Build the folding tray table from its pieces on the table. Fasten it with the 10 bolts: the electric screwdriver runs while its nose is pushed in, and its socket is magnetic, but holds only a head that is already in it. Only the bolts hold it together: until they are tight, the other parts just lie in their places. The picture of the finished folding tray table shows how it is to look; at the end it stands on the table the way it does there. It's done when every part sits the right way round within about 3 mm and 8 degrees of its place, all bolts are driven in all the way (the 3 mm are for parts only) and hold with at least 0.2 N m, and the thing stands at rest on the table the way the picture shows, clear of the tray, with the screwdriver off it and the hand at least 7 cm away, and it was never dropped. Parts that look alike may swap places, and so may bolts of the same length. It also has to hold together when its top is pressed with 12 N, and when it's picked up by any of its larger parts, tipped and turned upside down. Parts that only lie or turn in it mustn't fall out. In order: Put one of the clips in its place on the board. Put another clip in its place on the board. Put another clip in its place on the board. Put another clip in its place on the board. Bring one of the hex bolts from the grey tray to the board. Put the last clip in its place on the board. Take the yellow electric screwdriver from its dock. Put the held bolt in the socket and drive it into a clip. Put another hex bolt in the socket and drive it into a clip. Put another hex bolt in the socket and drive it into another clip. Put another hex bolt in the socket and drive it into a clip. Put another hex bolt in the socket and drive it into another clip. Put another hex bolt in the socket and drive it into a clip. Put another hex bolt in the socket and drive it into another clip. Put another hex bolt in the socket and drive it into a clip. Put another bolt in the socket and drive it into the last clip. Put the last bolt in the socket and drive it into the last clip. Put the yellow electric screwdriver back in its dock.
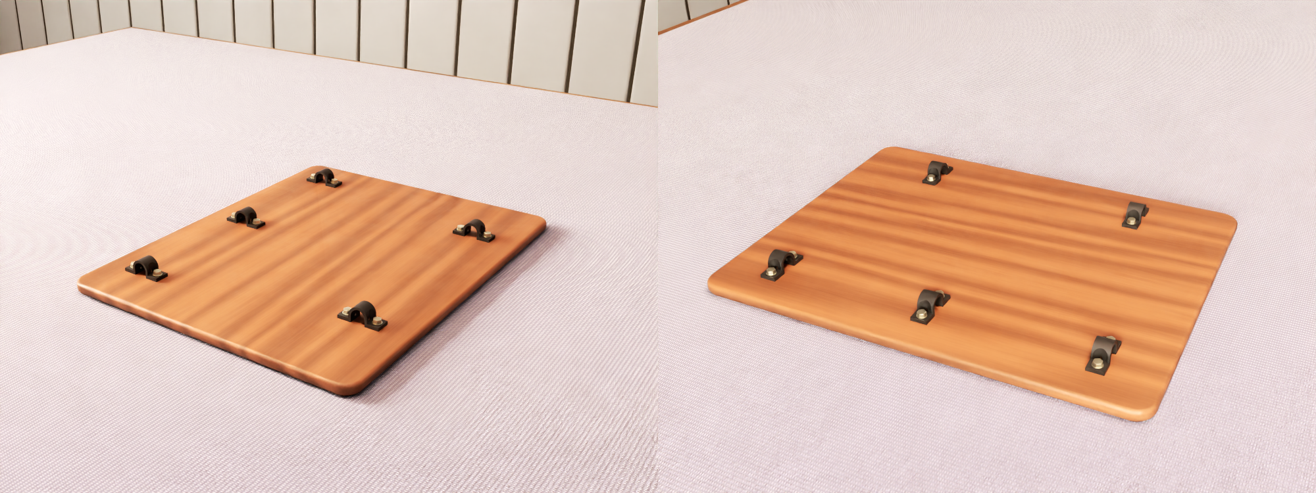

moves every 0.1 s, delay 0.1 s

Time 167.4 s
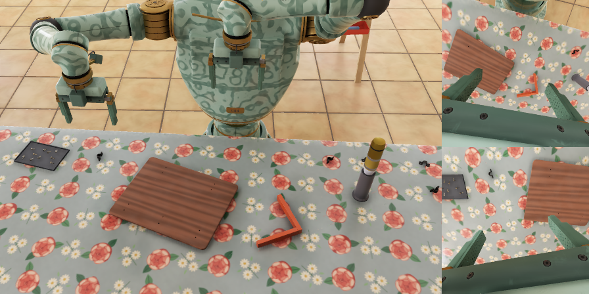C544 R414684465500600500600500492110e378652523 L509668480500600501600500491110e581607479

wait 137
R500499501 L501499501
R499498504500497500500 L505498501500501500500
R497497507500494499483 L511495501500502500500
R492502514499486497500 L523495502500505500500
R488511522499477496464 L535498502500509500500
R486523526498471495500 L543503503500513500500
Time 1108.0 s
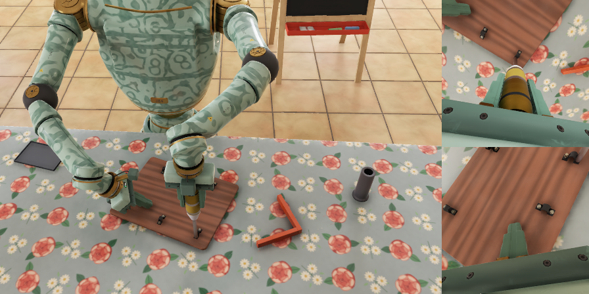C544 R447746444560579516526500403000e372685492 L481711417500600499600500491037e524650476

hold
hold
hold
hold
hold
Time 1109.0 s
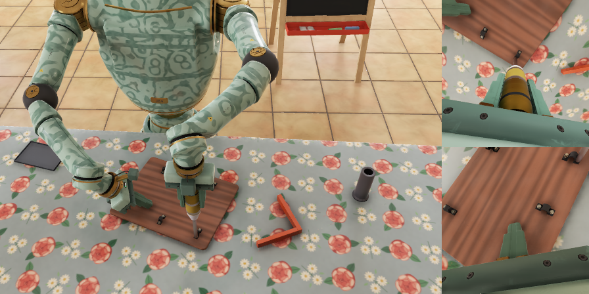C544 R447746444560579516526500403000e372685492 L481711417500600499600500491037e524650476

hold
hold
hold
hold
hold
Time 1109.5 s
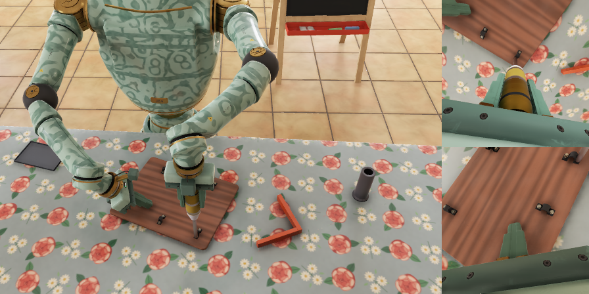C544 R447746444560579516526500403000e372685492 L481711417500600499600500491037e524650476

L500501501
L500499500
L500495500
L500491500
L501487502
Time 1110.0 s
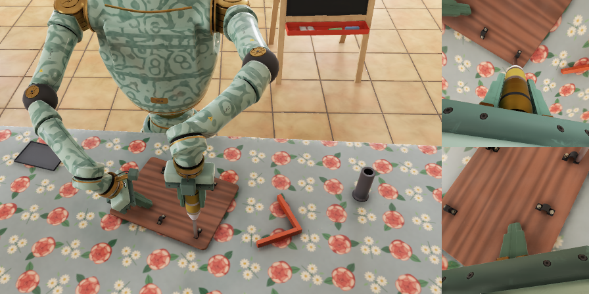C544 R447746444560579516526500404000e372685492 L481710417500600499600500491037e524649476

L501486504
L503491507
L505496510
L506500510
L504503508
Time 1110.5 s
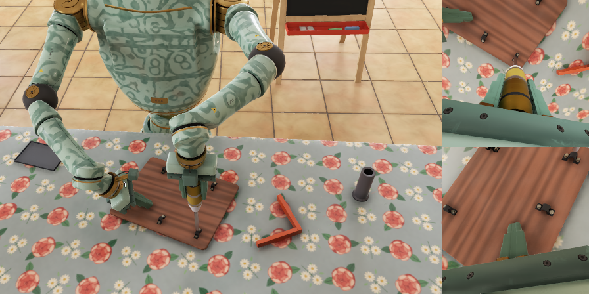C544 R447746444560579516526500403000e372685492 L482706420500600499600500491037e528647477

L502504505
L500503503
L500501501
L500500500
hold
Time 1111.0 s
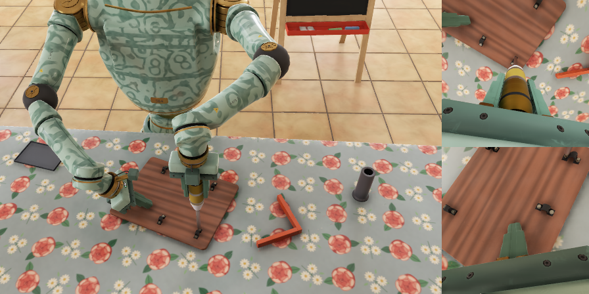C544 R447746444560579516526500403000e372685492 L483708422500600500600500491037e530647477

hold
hold
hold
hold
hold
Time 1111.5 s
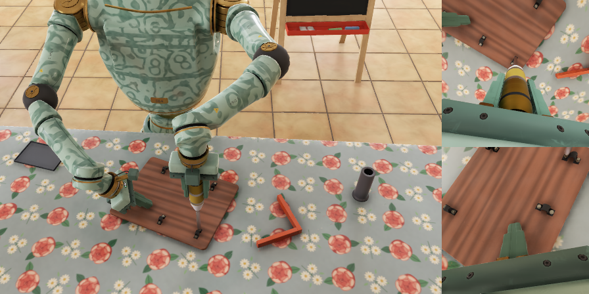C544 R447746444560579516526500403000e372685492 L483708422500600500600500491037e530647477

hold
hold
hold
hold
hold
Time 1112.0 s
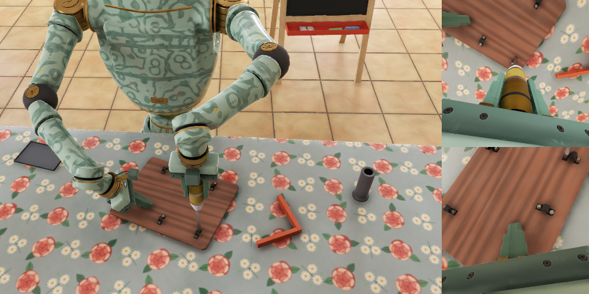C544 R447746444560579516526500403000e372685492 L483708422500600500600500491037e530647477

hold
hold
hold
hold
hold
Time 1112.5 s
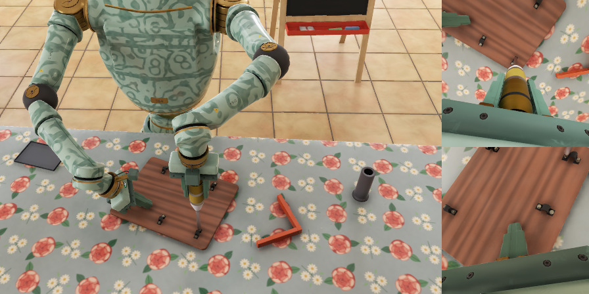C544 R447746444560579516526500403000e372685492 L483708422500600500600500491037e530647477

hold
hold
hold
hold
hold
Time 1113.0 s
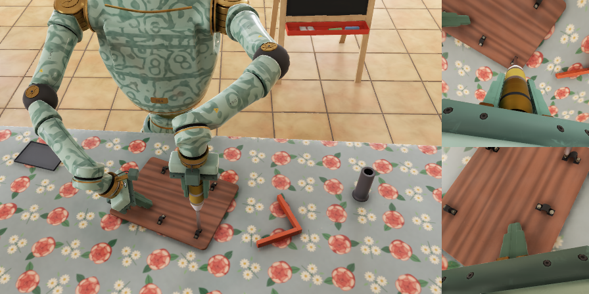C544 R447746444560579516526500403000e372685492 L483708422500600500600500491037e530647477

hold
hold
hold
hold
hold
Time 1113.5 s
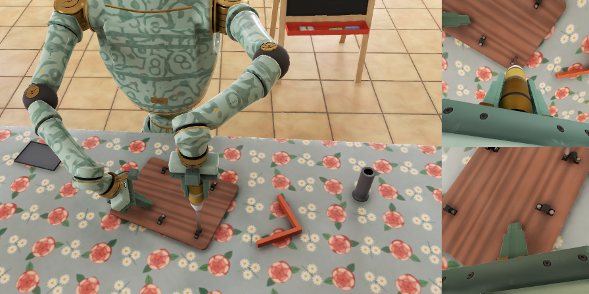C544 R447746444560579516526500403000e372685492 L483708422500600500600500491037e530647477

hold
hold
hold
hold
hold
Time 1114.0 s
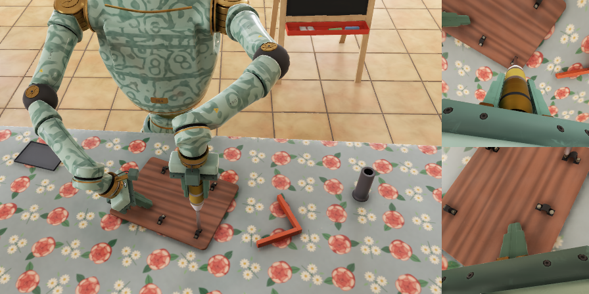C544 R447746444560579516526500403000e372685492 L483708422500600500600500491037e530647477

hold
hold
hold
hold
hold
